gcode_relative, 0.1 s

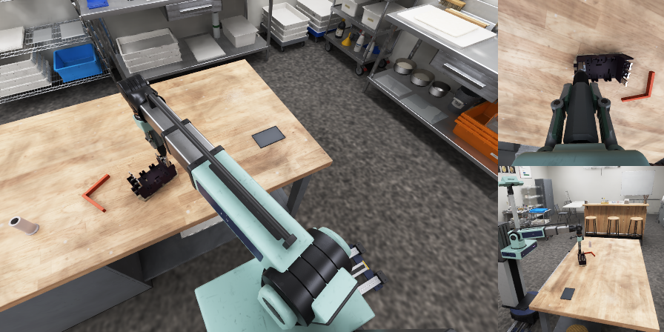R 691 187 236, -2 1 -100, -36 93 2, 29. Base. Camera 20 138 899, 52 -25 -82, -44 -90 0

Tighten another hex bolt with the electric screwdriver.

G91 G1 X1.4 Y0.0 Z-0.4 A0.0 B0.0 C0.0 S0.2
